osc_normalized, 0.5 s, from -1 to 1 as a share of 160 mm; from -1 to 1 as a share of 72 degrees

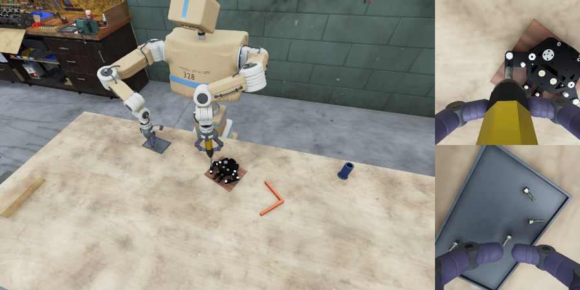R 360 -236 20, 1 0 -100, 94 33 1, 7, tips 0 -12 130, 0 11 130. L 429 145 148, 0 1 -100, -26 97 1, 30, tips 0 24 130, 0 -22 130. Base. Camera 1049 408 916, -64 -23 -73, -29 96 -5

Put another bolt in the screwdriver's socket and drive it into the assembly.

[0.001, 0.000, 0.000, 0.000, 0.000, 0.000, 0.89, 0.000, 0.000, 0.000, 0.000, 0.000, 0.000, 0.000, 0.000, 0.000, 0.000, 0.000, 0.000, 0.77, 0.000, 0.000, 0.000, 0.000, 0.012, -0.005, 0.000, 0.000, 0.000]
